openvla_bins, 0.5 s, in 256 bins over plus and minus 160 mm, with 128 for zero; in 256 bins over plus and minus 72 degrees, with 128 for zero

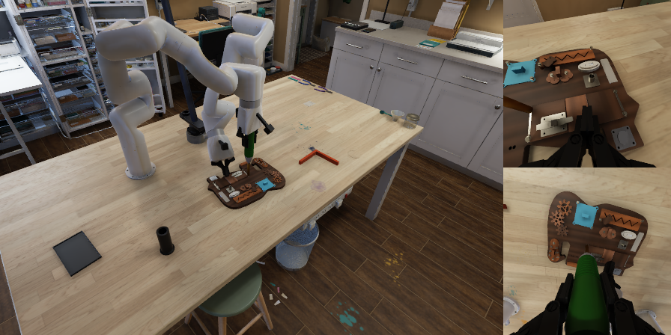R -10 -110 1125, -2 78 62, -65 47 -61, 37. L -109 15 1213, 28 95 -15, -92 22 -31, 0. Camera 826, 2 -78 -63

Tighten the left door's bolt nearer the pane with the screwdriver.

127 129 129 128 128 128 1 128 128 128 128 128 128 0
